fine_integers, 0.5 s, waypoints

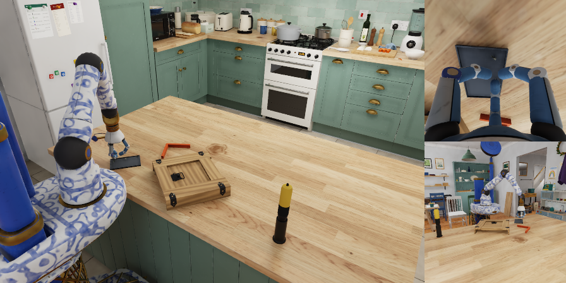R 423 287 33, 1 1 -100, 91 43 1, 14, tips 0 -15 132, 12 7 133, -13 7 133. Base. Camera -385 -884 868, 71 51 -49, 58 -81 0
42256,28656,3325,-16839,-26512,-219,1367,0,-1516,13234,1246,702,13258,-1312,737,13258,0,0,0

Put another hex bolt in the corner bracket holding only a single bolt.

40436,29743,1278,-15756,-26586,-1359,1413,0,-1516,13235,1292,771,13195,-1348,737,13245,0,1,0
